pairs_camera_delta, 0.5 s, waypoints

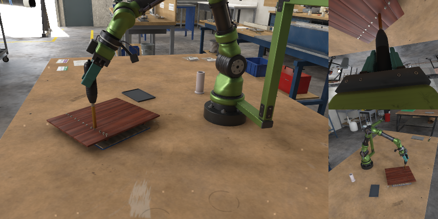R -233 -90 828, -55 81 23, 23 41 -89, 38. Camera 459, 2 -92 -40

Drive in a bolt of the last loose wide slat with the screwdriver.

position x=+2 y=+6 z=+2 rotation rx=+0.0 ry=+0.0 rz=-0.1 grip=-38
